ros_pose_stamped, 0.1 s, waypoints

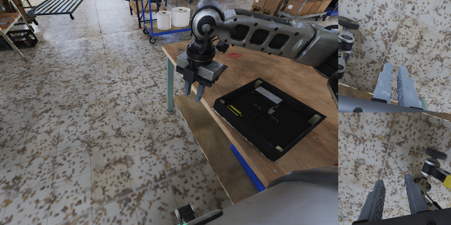R 402 -209 960, 0 0 -100, -87 -50 0, 31. L 399 330 999, -1 1 -100, 98 19 0, 10. Base. Head -20 50. Camera 112 -26 1270, 61 -22 -76, -33 -94 0
right_pose: {position: {x: 0.4020, y: -0.2095, z: 0.9601}, orientation: {x: -0.866, y: 0.500, z: 0.000, w: 0.002}}
right_gripper: {position: 0.0305}
left_pose: {position: {x: 0.3987, y: 0.3303, z: 0.9994}, orientation: {x: -0.636, y: -0.772, z: -0.003, w: 0.007}}
left_gripper: {position: 0.0104}
base: {forward: 0.0000, left: 0.0000, turn_left: 0.000}
head: {pan: -0.341, tilt: 0.871}

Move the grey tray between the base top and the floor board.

right_pose: {position: {x: 0.4021, y: -0.2088, z: 0.9601}, orientation: {x: -0.866, y: 0.500, z: 0.000, w: 0.002}}
left_pose: {position: {x: 0.3993, y: 0.3305, z: 0.9989}, orientation: {x: -0.634, y: -0.773, z: -0.003, w: 0.008}}
base: {forward: 0.0824, left: 0.0000, turn_left: 0.000}
head: {pan: -0.337, tilt: 0.871}
